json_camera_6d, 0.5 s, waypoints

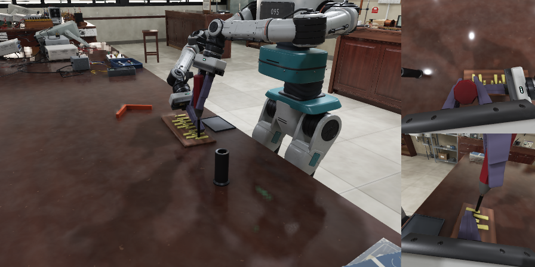R 1 -18 1165, 40 81 -42, -87 20 -45, 0. L -14 -101 1076, -30 93 21, -51 -34 79, 33. Base. Camera 489, 0 -91 -40
{"right": {"position": [0.001, -0.018, 1.165], "rotation": [0.281, -0.546, -0.789, -0.872, 0.198, -0.447], "gripper": 0.000}, "left": {"position": [-0.014, -0.101, 1.076], "rotation": [-0.804, -0.128, -0.581, -0.514, -0.343, 0.786], "gripper": 0.033}, "base": [0.000, 0.000, 0.000]}

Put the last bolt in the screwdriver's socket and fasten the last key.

{"right": {"position": [0.001, -0.016, 1.166], "rotation": [0.281, -0.543, -0.792, -0.873, 0.199, -0.446], "gripper": 0.000}, "left": {"position": [-0.014, -0.097, 1.077], "rotation": [-0.804, -0.126, -0.581, -0.513, -0.346, 0.786], "gripper": 0.000}, "base": [0.000, 0.000, 0.000]}
